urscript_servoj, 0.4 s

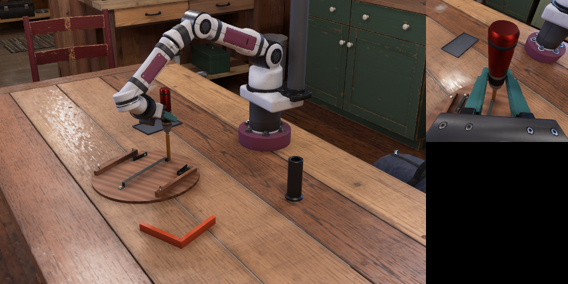R joints -11 58 70 -73 134 -70, 333 -24 905, -68 -51 -52, -60 80 0, 30. Camera 964 1347 1509, -45 -79 -41, -86 50 -2
servoj([-0.2004, 1.0154, 1.2299, -1.2675, 2.3451, -1.2255])
rq_move(158)

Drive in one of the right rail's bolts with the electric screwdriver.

servoj([-0.1988, 1.0162, 1.2357, -1.2493, 2.3228, -1.2093])
rq_move(255)
